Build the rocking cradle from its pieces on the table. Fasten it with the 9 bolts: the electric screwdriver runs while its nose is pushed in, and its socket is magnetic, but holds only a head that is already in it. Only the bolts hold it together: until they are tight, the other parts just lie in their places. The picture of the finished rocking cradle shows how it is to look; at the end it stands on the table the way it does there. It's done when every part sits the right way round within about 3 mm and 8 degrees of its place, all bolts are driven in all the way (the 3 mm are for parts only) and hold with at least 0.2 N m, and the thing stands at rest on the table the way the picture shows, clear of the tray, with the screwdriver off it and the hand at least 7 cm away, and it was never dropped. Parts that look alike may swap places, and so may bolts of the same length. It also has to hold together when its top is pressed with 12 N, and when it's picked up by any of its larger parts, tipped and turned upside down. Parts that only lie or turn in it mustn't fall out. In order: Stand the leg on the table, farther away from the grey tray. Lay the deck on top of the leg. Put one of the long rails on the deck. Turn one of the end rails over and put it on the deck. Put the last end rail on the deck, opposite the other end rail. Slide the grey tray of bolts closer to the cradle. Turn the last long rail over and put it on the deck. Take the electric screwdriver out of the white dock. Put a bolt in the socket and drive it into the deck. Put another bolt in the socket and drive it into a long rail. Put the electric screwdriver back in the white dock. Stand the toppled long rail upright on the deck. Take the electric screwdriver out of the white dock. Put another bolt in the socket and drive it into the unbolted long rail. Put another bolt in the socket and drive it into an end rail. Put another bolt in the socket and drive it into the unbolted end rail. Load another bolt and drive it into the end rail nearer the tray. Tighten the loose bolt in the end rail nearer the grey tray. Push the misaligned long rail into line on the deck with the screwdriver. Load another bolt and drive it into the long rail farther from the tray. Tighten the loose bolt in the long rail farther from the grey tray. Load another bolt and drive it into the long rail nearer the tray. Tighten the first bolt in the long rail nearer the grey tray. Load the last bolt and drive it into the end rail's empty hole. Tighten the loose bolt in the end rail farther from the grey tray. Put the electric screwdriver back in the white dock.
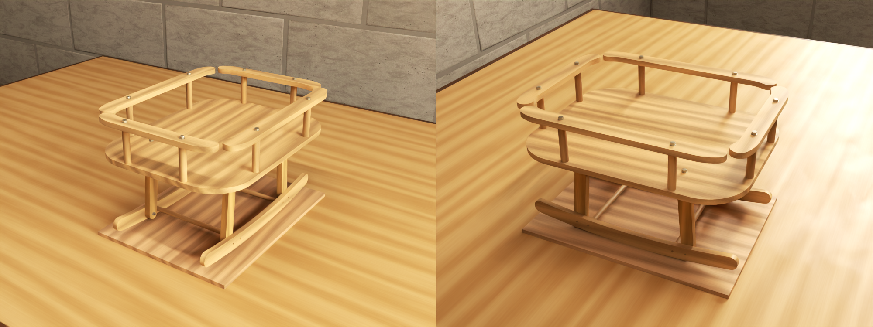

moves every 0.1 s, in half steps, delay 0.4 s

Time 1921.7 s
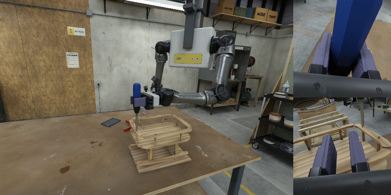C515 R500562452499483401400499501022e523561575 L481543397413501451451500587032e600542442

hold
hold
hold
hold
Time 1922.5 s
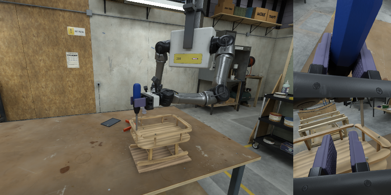C515 R500562452499483401400499501022e523561575 L481543397413501451451500587032e600543443

hold
hold
hold
hold
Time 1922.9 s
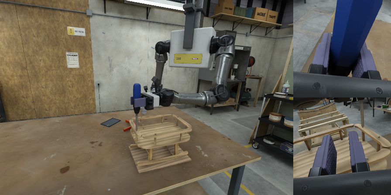C515 R500562452499483401400499501022e523561575 L481543397413501451451500587032e600543443

hold
hold
hold
hold
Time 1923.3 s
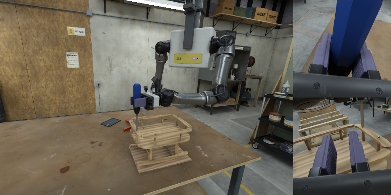C515 R500562452499483401400499501022e523561575 L481543397413501451451500587032e600543443

hold
hold
hold
hold
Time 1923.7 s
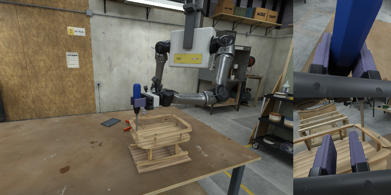C515 R500562452499483401400499501022e523561575 L481543397413501451451500587032e600543443

hold
hold
hold
hold
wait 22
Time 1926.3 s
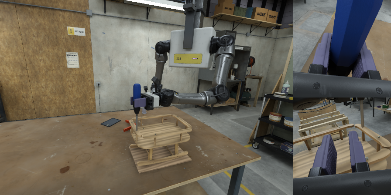C515 R500562452499483401400499501022e523561575 L481543397413501451451500587032e600543443

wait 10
L501504501
L501506501
L501508501
hold
hold
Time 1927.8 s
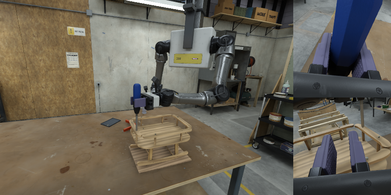C515 R500562452499483401400499501022e523561575 L481543397413501451451500587032e600543443

hold
hold
hold
L501506501
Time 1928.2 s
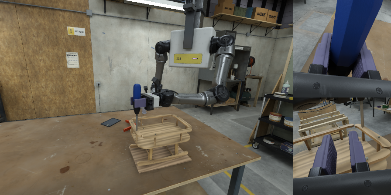C515 R500562452499483401400499501022e523561575 L481544397413501451451500587032e600543444

hold
hold
L501506501
L501508501
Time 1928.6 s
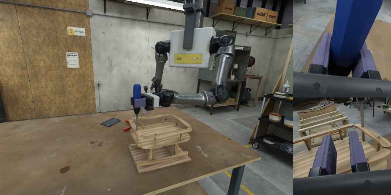C515 R500562452499483401400499501022e523561575 L481544397413501451451500587032e600543444

L500508503
hold
hold
L501506501
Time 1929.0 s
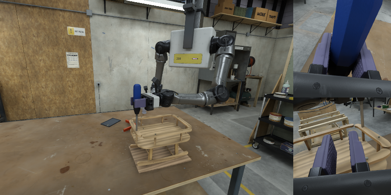C515 R500562452499483401400499501022e523561575 L481544397413501451451500587032e600543444

hold
hold
L500506503
hold
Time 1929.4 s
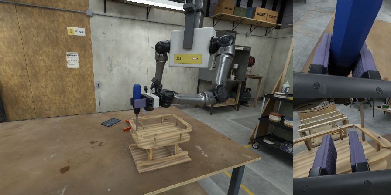C515 R500562452499483401400499501022e523561575 L481544397413501451451500587032e600543444

hold
hold
L501506501
hold
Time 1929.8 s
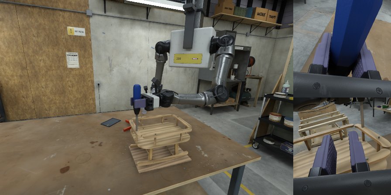C515 R500562452499483401400500501022e523561575 L481544397413501451451500587032e600543444

hold
hold
hold
hold
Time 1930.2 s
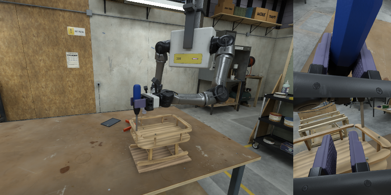C515 R500562452499483401400500501022e523561575 L481544397413501451451500587032e600543444

hold
hold
hold
hold
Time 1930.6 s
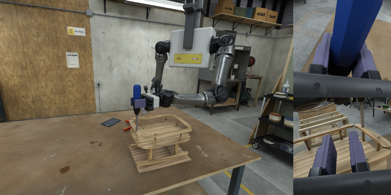C515 R500562452499483401400499501022e523561575 L481544397413501451451500587032e600543444

hold
hold
hold
hold
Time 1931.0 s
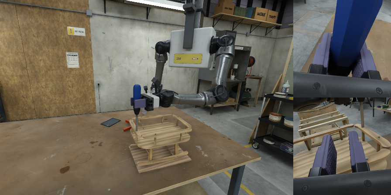C515 R500562452499483401400499501022e523561575 L481544397413501451451500587032e600543444

hold
hold
hold
hold
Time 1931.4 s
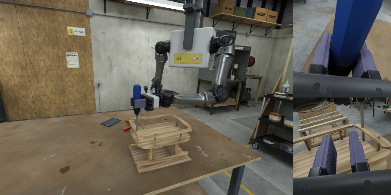C515 R500562452499483401400499501022e523561575 L481544397413501451451500587032e600543444

hold
hold
hold
hold
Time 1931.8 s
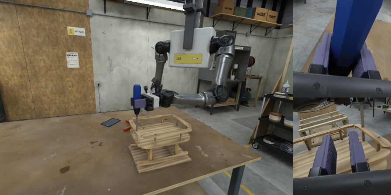C515 R500562452499483401400499501022e523561575 L481544397413501451451500587032e600543444

hold
hold
hold
hold
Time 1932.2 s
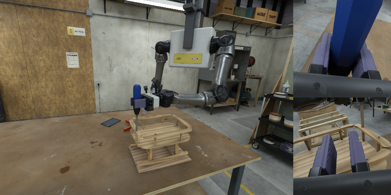C515 R500562452499483401400499501022e523561575 L481544397413501451451500587032e600543444

hold
hold
hold
hold
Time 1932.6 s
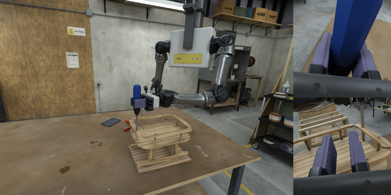C515 R500562452499483401400499501022e523561575 L481544397413501451451500587032e600543444

hold
hold
hold
hold
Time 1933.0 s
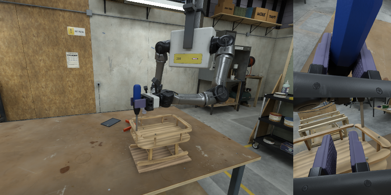C515 R500562452499483401400499501022e523561575 L481544397413501451451500587032e600543444

hold
hold
hold
hold
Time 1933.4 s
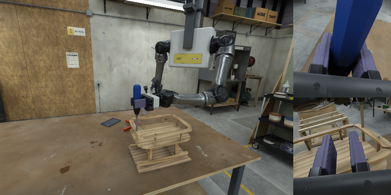C515 R500562452499483401400499501022e523561575 L481544397413501451451500587032e600543444

hold
hold
hold
hold
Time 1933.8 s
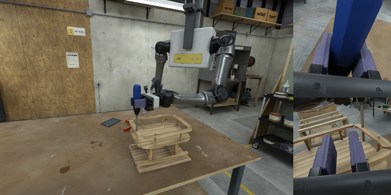C515 R500562452499483401400499501022e523561575 L481544397413501451451500587032e600543444

hold
hold
hold
hold
